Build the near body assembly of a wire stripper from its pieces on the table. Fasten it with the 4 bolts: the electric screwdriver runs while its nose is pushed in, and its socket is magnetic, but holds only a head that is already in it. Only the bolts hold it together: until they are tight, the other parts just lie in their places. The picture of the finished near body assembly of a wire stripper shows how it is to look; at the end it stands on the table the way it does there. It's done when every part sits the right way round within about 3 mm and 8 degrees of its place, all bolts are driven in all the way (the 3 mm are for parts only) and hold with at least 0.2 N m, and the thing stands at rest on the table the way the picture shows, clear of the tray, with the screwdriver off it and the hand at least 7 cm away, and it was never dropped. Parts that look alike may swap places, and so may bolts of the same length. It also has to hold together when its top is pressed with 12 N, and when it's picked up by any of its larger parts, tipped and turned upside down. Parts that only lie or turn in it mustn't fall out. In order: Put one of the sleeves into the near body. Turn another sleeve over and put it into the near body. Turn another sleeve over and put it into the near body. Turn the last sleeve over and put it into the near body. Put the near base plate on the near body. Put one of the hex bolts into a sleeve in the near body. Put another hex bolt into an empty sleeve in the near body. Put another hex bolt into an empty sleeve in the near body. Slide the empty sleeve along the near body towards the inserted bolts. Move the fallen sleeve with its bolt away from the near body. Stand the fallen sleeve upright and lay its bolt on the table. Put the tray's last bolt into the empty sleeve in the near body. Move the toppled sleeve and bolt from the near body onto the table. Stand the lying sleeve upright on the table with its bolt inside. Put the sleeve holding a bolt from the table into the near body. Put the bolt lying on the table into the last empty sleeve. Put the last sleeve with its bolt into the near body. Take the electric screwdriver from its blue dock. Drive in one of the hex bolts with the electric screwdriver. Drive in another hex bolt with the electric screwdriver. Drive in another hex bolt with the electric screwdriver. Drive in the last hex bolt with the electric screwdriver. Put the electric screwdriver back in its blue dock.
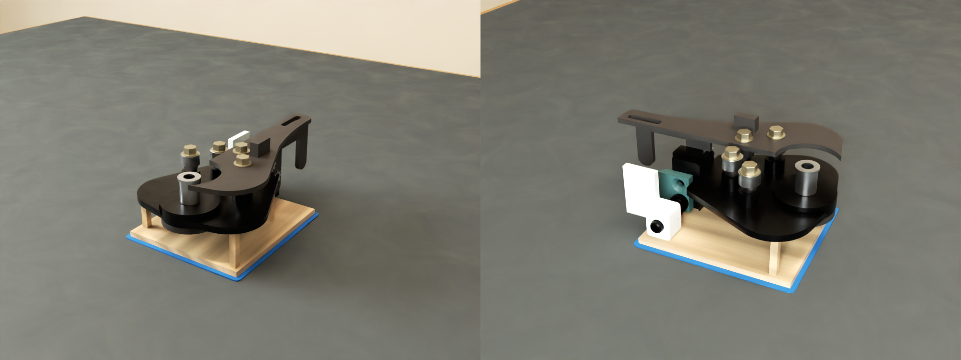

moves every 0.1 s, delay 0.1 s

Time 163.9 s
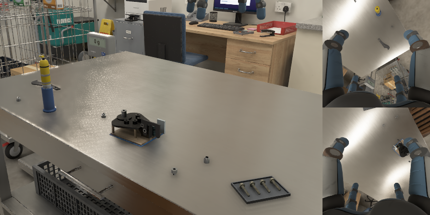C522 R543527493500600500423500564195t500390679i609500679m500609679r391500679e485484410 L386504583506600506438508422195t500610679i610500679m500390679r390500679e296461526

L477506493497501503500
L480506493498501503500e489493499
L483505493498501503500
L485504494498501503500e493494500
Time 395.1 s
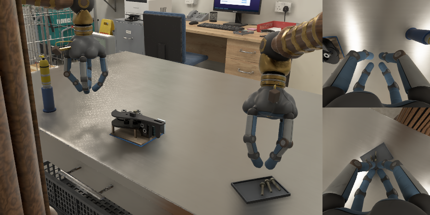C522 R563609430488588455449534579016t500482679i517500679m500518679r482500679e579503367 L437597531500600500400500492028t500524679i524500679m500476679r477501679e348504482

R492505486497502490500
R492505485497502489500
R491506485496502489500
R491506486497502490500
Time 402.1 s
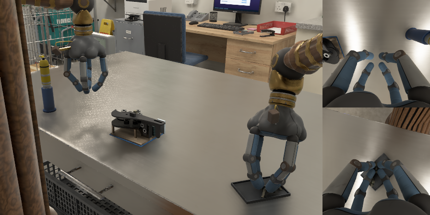C522 R562615417478588458467534588016t500482679i518500679m501518679r482500679e579500356 L437597531500600500400500492028t500524679i524500679m500476679r477501679e348504482

R501500497500504500500
R500500498
R499499499500501500500m498500500
R499498499
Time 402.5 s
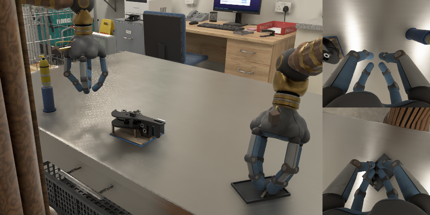C522 R562615416477588459471534589016t500482679i518500679m501518679r482499679e579501354 L437597531500600500400500492028t500524679i524500679m500476679r477501679e348504482

R499496499
R499493499r501501500
R499493500499500501500t500498500i501500499m500502500r499501500
R500496501495500503500i501500500m501502500
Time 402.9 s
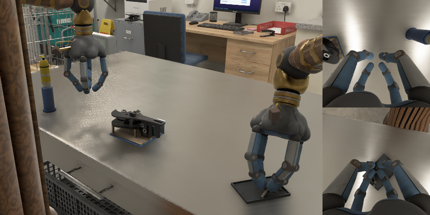C522 R562613416476588459470534589017t500482679i518500679m499518679r482500679e579500354 L437596531500600500400500492028t500524679i524500679m500476679r477501679e348504482

R501498503491500505500t500497500i503500500m501503500r496500500
R501499504489500507500
R501500504489500507500t500497500i504500500m500504500r496500500
R501500503490500506500
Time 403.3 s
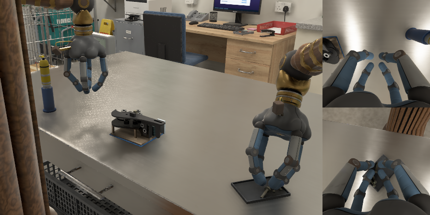C522 R563613417468578446467544583023t500479679i521500679m500521679r479500679e579502367 L437597531500600500400500492028t500524679i524500679m500476679r477501679e348504482

R501499502491500505500t500498500
hold
hold
hold
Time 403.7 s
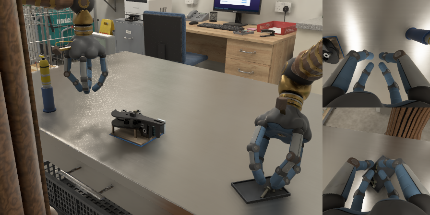C522 R563613418465572440465549580027t500477679i523500679m500523679r477500679e578504373 L437597531500600500400500492028t500524679i524500679m500476679r477501679e347504482

hold
hold
hold
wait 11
R498499498502501498500t500505500i495500500m500495500r505500500
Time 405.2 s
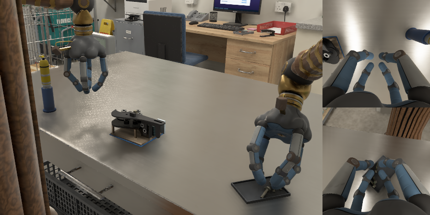C522 R563613418465572440465549580027t500477679i523500679m500523679r477500679e578504373 L437597531500600500400500492028t500524679i524500679m500476679r477501679e347504482

R498498497506503496500e503494482
R497496495509505494500
R496495495510506493500t500503499i495500498m500495498r505500498
R496497495511506493500t500507496i489500494m500489494r511500494
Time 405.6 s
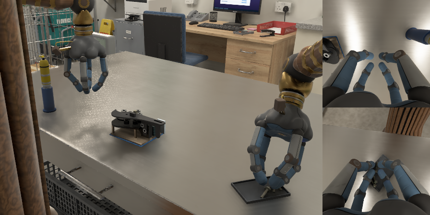C522 R563612417467580449473543586018t500482679i518500679m500519679r482500679e579501361 L437597531500600500400500492028t500524679i524500679m500476679r477501679e347504482

R497497496510506493500t500501500i500499500m500499500r500499500
R498497497508505495500i503500502r497500502
Rt500497502r495500503
Rt500498501
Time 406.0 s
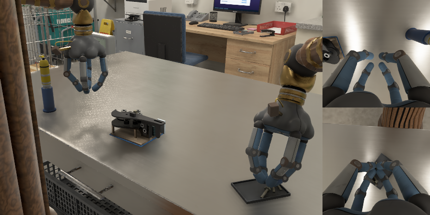C522 R562612416471588463483533593013t500483678i516500678m500516678r484500678e578500350 L437596531500600500400500492028t500524679i524500679m500476679r477501679e348504482

R498500500500500500500m500501501
hold
hold
hold
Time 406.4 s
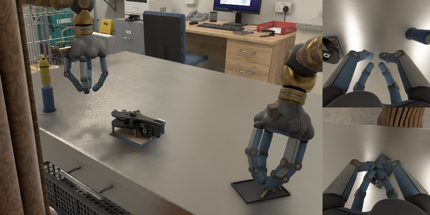C522 R562612416471588463483533593016t500482679i518500679m500518679r483500678e578500350 L437597531500600500400500492028t500524679i524500679m500476679r477501679e348504482

R499499499501500501500
R501500498505499505500
R503502496509499510500e496501489
R503502495510499512500e499496491
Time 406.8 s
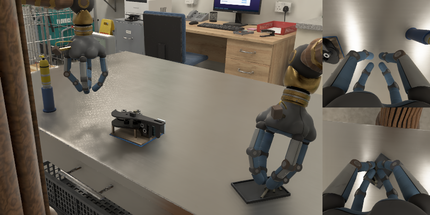C522 R562613416465588468479526594016t500482679i518500679m500518679r483500679e577500347 L437597531500600500400500492028t500524679i524500679m500476679r477501679e348504482

R503502496509498511500e503493496
R502504498506499506500
R501505499502500502500
R499505499
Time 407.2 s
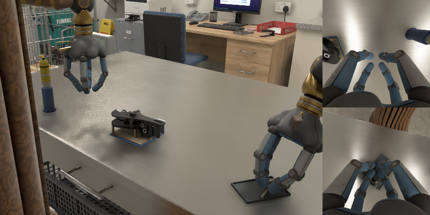C522 R563615415456586475475515596016t500482679i518500679m500518679r483500679e577499345 L437597531500600500400500492028t500524679i524500679m500476679r477501679e348504482

R498504500499500499500
R497502500495501494500
R496500501492502489500
R495499503490502488500e509494521
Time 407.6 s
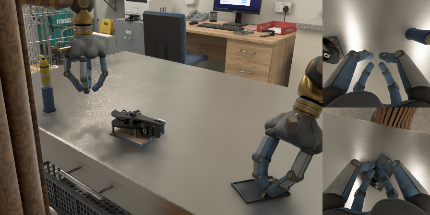C522 R563616415462588470479523595016t500482679i518500679m501517679r483499678e578499348 L437596531500600500400500492028t500524679i524500679m500476679r477501679e348504482

R496499503490502488500
R495500503490502487500r499501501
R495500503490502487500m498501500
R494500503490502488500m497501500r499502501
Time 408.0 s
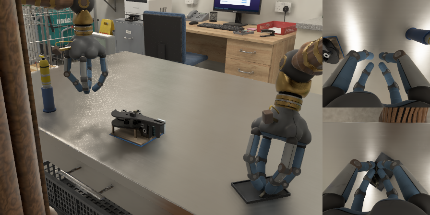C522 R562616417478588458488540591016t500482679i518500679m501518679r482499679e581497358 L437597531500600500400500492028t500524679i524500679m500476679r477501679e348504482

R494500502491502489500
R496499501494501493500
hold
R499497499r501501499
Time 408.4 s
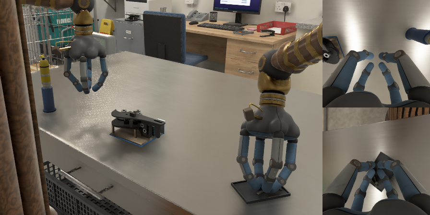C522 R561616417487586450495549587017t500482679i518500679m499518679r481500680e581498365 L437597531500600500400500492028t500524679i524500679m500476679r477501679e348504482

R499495499
R499493499m500499500
R499493499500500502500m501499500r500499500
R501495500500500507500
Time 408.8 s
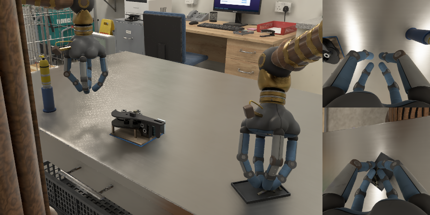C522 R561614417486586450494549587016t500482679i518500679m499518679r482501679e582497364 L437596531500600500400500492028t500524679i524500679m500476679r477501679e348504482

R503498500500500511500m501500500
R504499500500500514500
R505499500500499514500
R505499500500499514500
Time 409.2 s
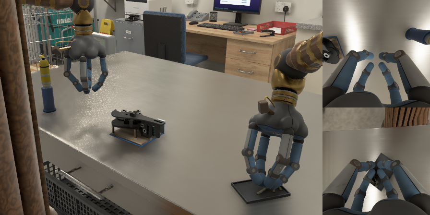C522 R562613417470581450484548586016t500482679i518500679m500518679r482500679e581499365 L437596531500600500400500492028t500524679i524500679m500476679r477501679e348504482

R505496501500500512500t500497500i503500500m500503500r497500500
R506489504500500507500t500491500i509500500m500509500r491500500e503497510
R506481507t500497500i503500500m500503500r497500500
R506478508t500494500i507500500m500507500r493500500
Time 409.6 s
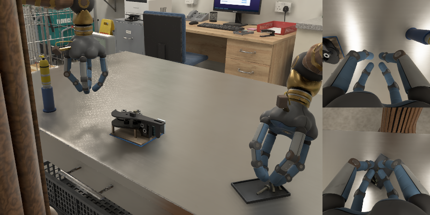C522 R565609419461577449478546586027t500476679i523500679m500523679r477500679e582498368 L437597531500600500400500492028t500524679i524500679m500476679r477501679e347504482

R505478509t500498500i503500500m500503500r497500500
R505478509t500492500i509500500m500509500r491500500
R505481508t500488500i512500500m500512500r488500500
R503488504t500484500i517500500m500516500r484500500
